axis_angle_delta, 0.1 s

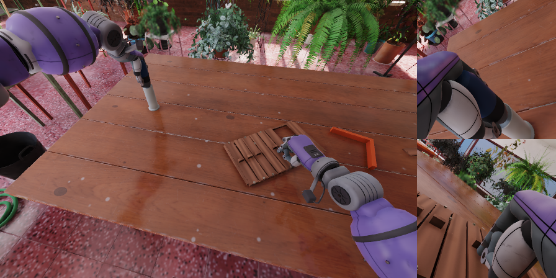R 550 -147 27, 48 27 -84, 73 42 54, 0, tips 21 44 81, 17 47 124, 7 44 75, -10 40 66. L 691 390 136, 1 -4 -100, -96 -26 0, 29, tips 15 -24 125, 21 -71 125, 3 -65 124, -12 -64 122. Base. Head 13 50. Camera 181 17 475, 63 14 -77, 22 -97 0

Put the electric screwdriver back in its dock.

right position: 0.0 0.0 0.0; thumb: 0.0 0.0 0.0; index: 0.0 0.1 0.1; middle: 0.0 0.0 -0.1; ring: 0.0 0.0 0.0
left rotation: 0.53 0.85 -0.09 0.2; gripper: 3.3; thumb: 0.0 0.2 0.0; index: 0.0 -0.2 0.0; middle: 0.0 -0.2 0.0; ring: 0.0 -0.2 0.0
base: 0.0 0.0 0.0
head: -0.2 0.0
